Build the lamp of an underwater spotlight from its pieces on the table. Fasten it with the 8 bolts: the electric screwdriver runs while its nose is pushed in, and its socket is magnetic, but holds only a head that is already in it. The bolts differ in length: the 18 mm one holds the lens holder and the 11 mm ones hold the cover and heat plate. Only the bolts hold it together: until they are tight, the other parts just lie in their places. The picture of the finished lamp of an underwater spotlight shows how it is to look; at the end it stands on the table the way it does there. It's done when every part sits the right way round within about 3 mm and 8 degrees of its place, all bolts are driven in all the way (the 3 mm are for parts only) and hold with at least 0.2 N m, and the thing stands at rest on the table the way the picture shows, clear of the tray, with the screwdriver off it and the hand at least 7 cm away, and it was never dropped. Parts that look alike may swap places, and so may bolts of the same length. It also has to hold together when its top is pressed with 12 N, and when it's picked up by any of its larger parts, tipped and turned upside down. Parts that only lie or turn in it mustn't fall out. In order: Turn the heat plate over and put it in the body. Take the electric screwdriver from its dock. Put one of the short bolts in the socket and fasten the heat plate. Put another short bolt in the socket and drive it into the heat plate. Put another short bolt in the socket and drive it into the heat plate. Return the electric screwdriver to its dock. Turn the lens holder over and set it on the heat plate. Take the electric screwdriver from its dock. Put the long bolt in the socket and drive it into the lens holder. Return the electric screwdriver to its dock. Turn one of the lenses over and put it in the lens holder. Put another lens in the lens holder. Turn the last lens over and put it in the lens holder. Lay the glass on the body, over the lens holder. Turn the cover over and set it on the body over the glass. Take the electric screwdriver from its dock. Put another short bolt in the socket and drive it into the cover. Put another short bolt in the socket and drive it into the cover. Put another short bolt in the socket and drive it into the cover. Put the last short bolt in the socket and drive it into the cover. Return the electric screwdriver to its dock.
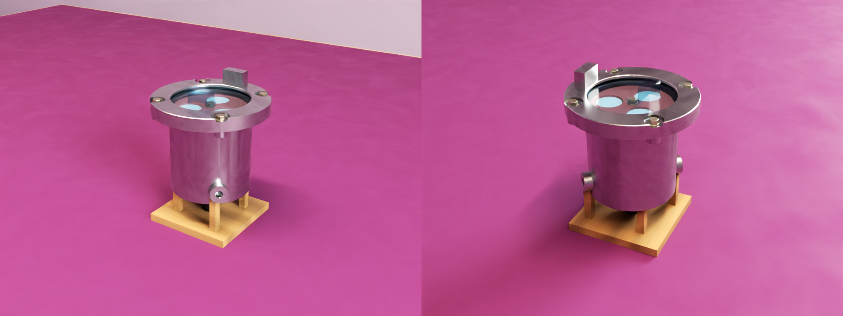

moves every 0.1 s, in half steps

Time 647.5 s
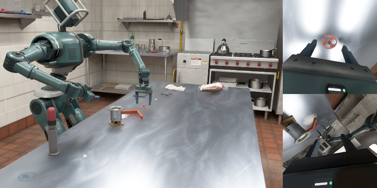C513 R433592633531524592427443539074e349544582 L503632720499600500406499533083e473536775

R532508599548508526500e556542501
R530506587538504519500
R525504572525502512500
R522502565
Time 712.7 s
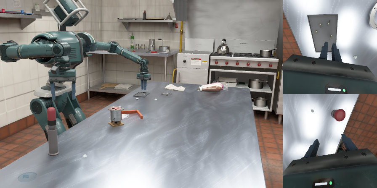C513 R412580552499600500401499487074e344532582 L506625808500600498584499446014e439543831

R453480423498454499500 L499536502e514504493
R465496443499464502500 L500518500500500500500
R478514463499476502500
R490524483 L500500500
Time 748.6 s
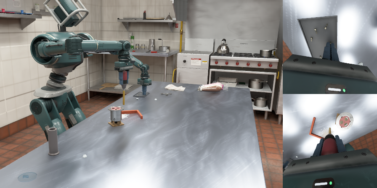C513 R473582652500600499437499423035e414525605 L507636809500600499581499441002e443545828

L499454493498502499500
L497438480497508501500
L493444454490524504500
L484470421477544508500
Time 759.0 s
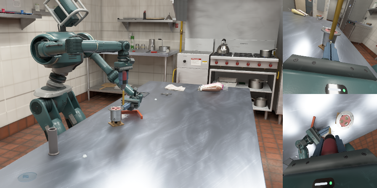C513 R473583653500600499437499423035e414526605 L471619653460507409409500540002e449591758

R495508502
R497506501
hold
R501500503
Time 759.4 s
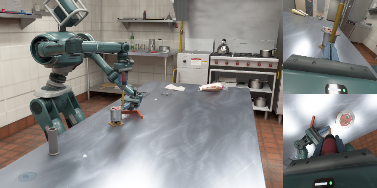C513 R472585654500600499437499423035e414526605 L471619653460507409409500540002e449591758

R501500503
R502500501
R503500499
R500500500
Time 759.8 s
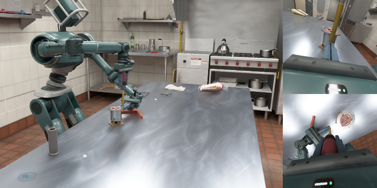C513 R472585654500600499437499423035e415526605 L471619653460507409408500540002e449591758

hold
hold
R500500500
R500504500
R498506499
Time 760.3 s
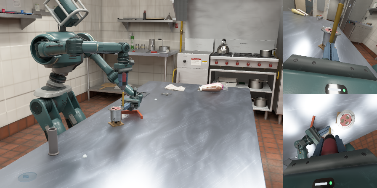C513 R472585654500600499437499423035e415527605 L471620653460507409409500540002e449591758

R498508499
R499510497
R501510498
R501510498
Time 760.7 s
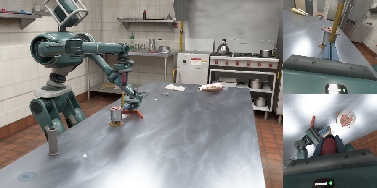C513 R472586654500600499437500423035e414527605 L471620653460508409408500540002e449591758

R500510500
R497510501
R499512502
R500512500
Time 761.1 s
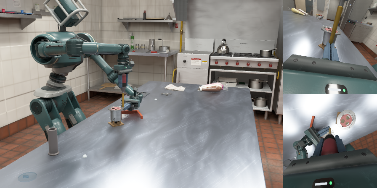C513 R472587654500600499437499422035e415528605 L471620653460508409409500540002e449591758

R500512500
R500512500 L498492499497502501505
R500498500 L500498500500500500500
hold
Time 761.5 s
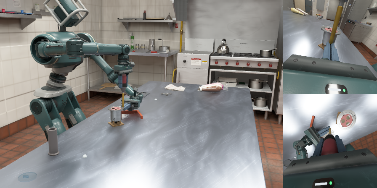C513 R472587654500600499437499422035e415528605 L471620653460508409409500541002e449591758

hold
R498504499
hold
hold
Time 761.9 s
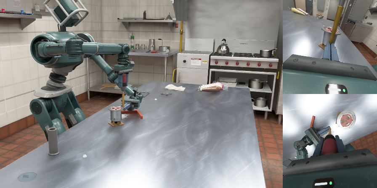C513 R472587654500600499437500423035e415527605 L471620653460508409408500540002e449591758

hold
hold
hold
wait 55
L500498500500500500514
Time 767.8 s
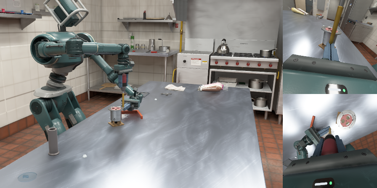C513 R472587654500600499437500423035e415528605 L471620653460508409408500540002e449591758

L500498500500500500512
hold
R497502501
hold
hold
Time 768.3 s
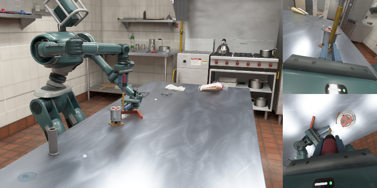C513 R472587654501600499437500423035e415527605 L471620653460509409409499540013e449591759

R498498499
R500482500
R500464500 L499504502500500500506
R497452497 L496504499503500499500
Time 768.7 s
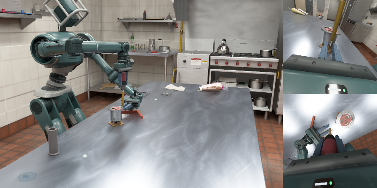C513 R472584654500600499437499423035e414526605 L472620653460508409409500540016e449591758

R491450484 L495500491505500498517
R478458457 L493498484508500497500
R470468436 L493498480509500495519
R466474428 L489498478510500496500
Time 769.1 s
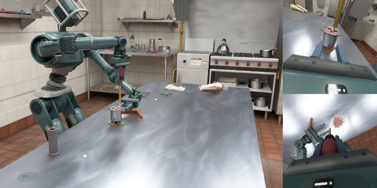C513 R467575644500600499437500423035e408523600 L470620649460515410409500541046e450590758

R468476435498500499500 L489498478510500496520
R477486450 L489498478511500494500
R486500466 L489500478511500494519
R494514483 L490500477513500494500
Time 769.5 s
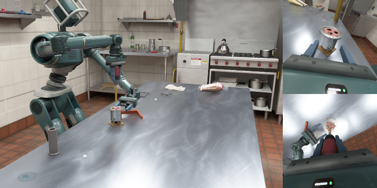C513 R463574634501600498437499423035e400523594 L468619645461523411409500541075e452587756

R498518495 L492502477512498496514
R497512501 L490502472509500495500
L484506465506500496500
R500498500 L479512455
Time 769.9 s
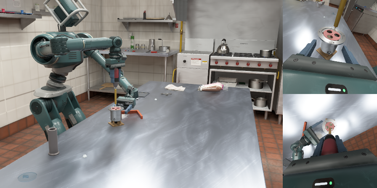C513 R463576634501600498437499423035e399524593 L465620638461530413408500540084e453585752

L479516451
L481514456
L486510471
L493504486
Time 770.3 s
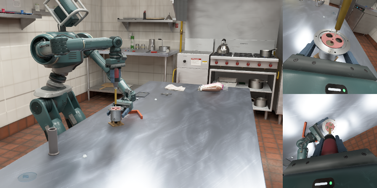C513 R463576634501600498437499423035e400524593 L461623630462530413408500540084e450585743

hold
hold
L500500500502500501460
L500500500502500501460
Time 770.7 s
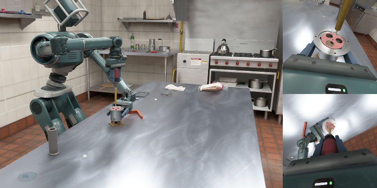C513 R463576634501600498437499423035e400524593 L461623630462530413408500540082e450585742

L500500500500500500460
L500500500500500500460
L500500500500500500460
L500500500500500500490
L500500500500500500490
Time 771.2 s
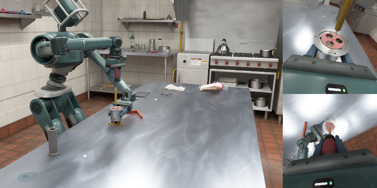C513 R463576634501600498437499423035e400524593 L461623630462530413408500540063e450585742

L500500500500500500490
hold
hold
hold
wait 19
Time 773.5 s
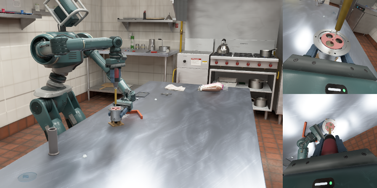C513 R463576634501600498437499423035e400524593 L461623630462530413408500540063e450585742

hold
hold
hold
hold
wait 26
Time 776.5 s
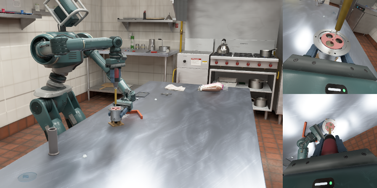C513 R463576634501600498437499423035e400524593 L461623630462530413408500540063e450585742

hold
hold
hold
hold
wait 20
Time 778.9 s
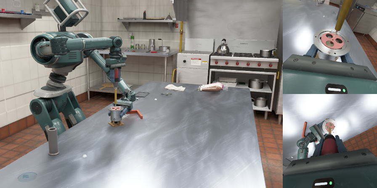C513 R463576634501600498437499423035e400524593 L461623630462530413408500540063e450585742

hold
hold
hold
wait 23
R500500500
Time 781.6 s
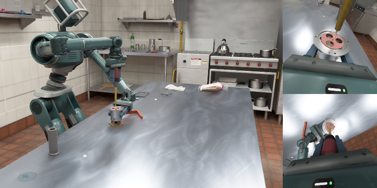C513 R463576634501600498437499423035e400524593 L461623630462530413408500540063e450585742

R503504499
R503506499
R503506499
R500506500
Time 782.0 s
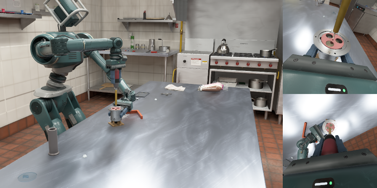C513 R463578634501600498437499423035e400525593 L461623630462530413408500540063e450585742

hold
R498502499
R500502500
R500502500
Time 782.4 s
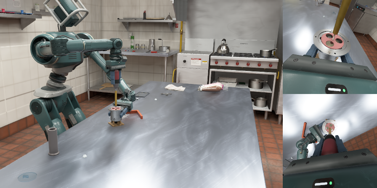C513 R463578634501600498437499423035e400525593 L461623630462530413408500540063e450585742

hold
R500500500
R500502500
R500502500
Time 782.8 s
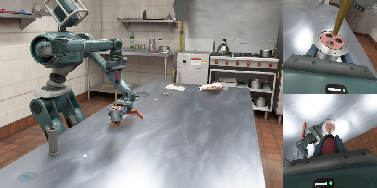C513 R463579634501600498437499423035e400526593 L461623630462530413408500540063e450585742

R500502500
R500502500
R500504500
R500504500
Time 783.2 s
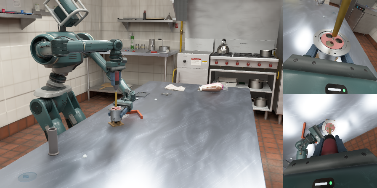C513 R463580634501600498437499423035e400526593 L461623630462530413408500540063e450585742

R500504500
R500504500
R498504499
R498502499
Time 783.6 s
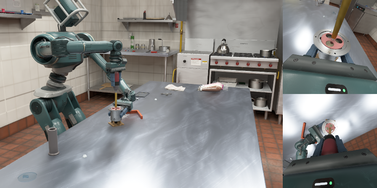C513 R463581634501600499437499423035e400527593 L461623630462530413408500540063e450585742

R498502499
R500504500
R500498500
hold
hold
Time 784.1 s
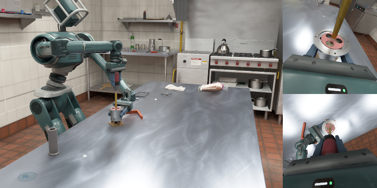C513 R463581634501600498437499423035e400527593 L461623630462530413408500540063e450585742

hold
hold
hold
hold
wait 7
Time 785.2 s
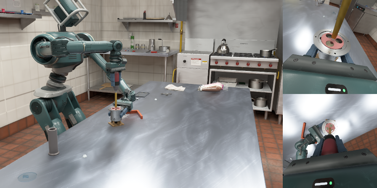C513 R463581634501600498437499423035e400527593 L461623630462530413408500540063e450585742

R500500500
R500506500
R498512499
R498514499
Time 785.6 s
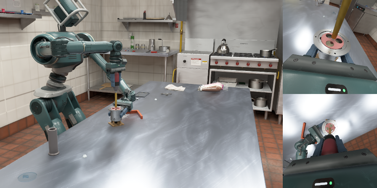C513 R463582634501600498437499423035e400527593 L461623630462530413408500540063e450585742

R498512499
R501512498
hold
R498512499
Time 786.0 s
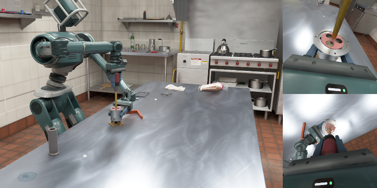C513 R463582634501600499437499423035e400527593 L461623630462530413408500540063e450585742

R498512499
hold
R501512498
hold
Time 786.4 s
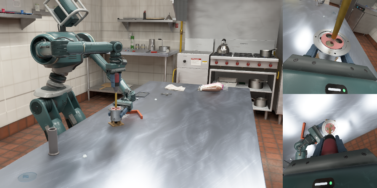C513 R463582634501600499437499423035e400527593 L461623630462530413408500540063e450585742

R498514499
hold
hold
hold
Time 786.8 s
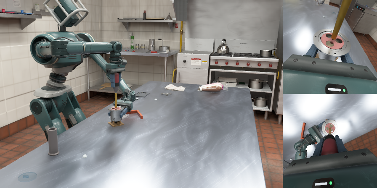C513 R463583634501600498437499423035e400527593 L461623630462530413408500540063e450585742

hold
hold
hold
hold
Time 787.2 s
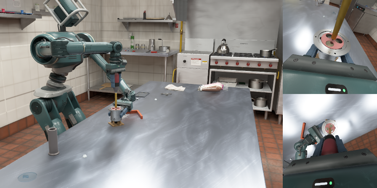C513 R463583634501600498437499423035e400527593 L461623630462530413408500540063e450585742

R501514498
hold
hold
R498514499
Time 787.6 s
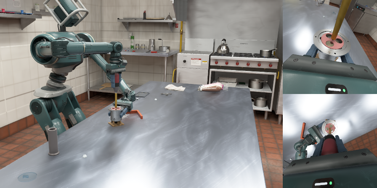C513 R463583634501600499437499423035e400528593 L461623630462530413408500540063e450585742

hold
hold
hold
hold
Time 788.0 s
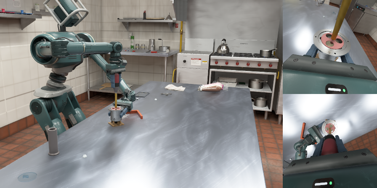C513 R463583634501600498437499423035e400528593 L461623630462530413408500540063e450585742

hold
hold
hold
R498514499
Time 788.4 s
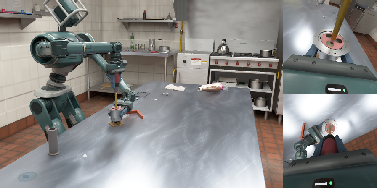C513 R463583634501600498437499423035e400528593 L461623630462530413408500540063e450585742

hold
hold
hold
hold
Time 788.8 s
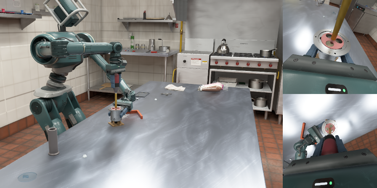C513 R463583634501600498437499423035e400528593 L461623630462530413408500540063e450585742

hold
R501514498
hold
hold
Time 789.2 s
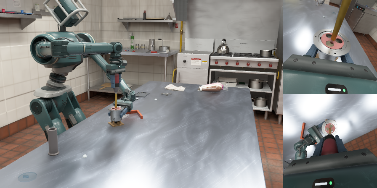C513 R463584634501600499437499423035e400528593 L461623630462530413408500540063e450585742

hold
R498512499
hold
R498514499
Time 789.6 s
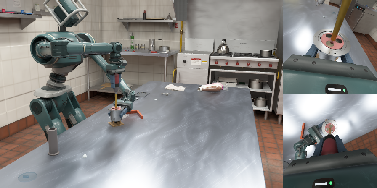C513 R463584634501600498437499423035e400528593 L461623630462530413408500540063e450585742

hold
hold
hold
hold
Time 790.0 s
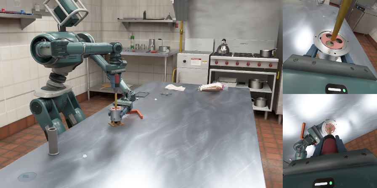C513 R463584634501600498437499423035e400528593 L461623630462530413408500540063e450585742

hold
hold
hold
hold
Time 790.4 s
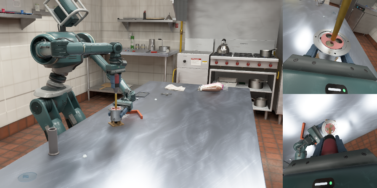C513 R463584634501600498437499422035e400528593 L461623630462530413408500540063e450585742

hold
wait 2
Re505612504
Le500500500
Re499568502
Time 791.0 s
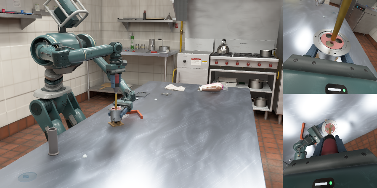C513 R463584634501600498437499422035e401539594 L461623630462530413408500540063e451586743

hold
hold
hold
hold
R501506498 L500502500
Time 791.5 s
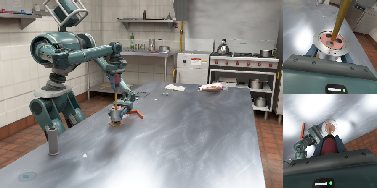C513 R463584634501600498437499423035e401541593 L461623630462530413408500540063e450585742

R501498498499498502500 L500504500
R501494498
R498496499 L500506500
R498492499
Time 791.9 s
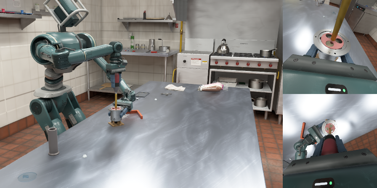C513 R463583634501600498437499422035e401541594 L461623630462530413408500540063e450585742

R498488499
R499486497
R500490500
R502494501
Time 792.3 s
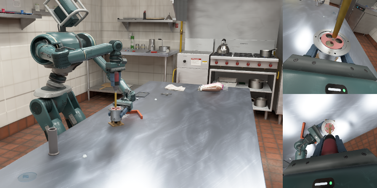C513 R463581634500600498437499422035e401540594 L461623630462530413408500540063e450585742

hold
hold
hold
hold
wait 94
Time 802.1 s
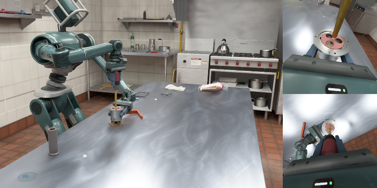C513 R463581634500600498437499422035e401540594 L461623630462530413408500540063e450585742

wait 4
R500492500 L500506500500500500521
R500476500
R497464492501502498500
R484466474501504498500
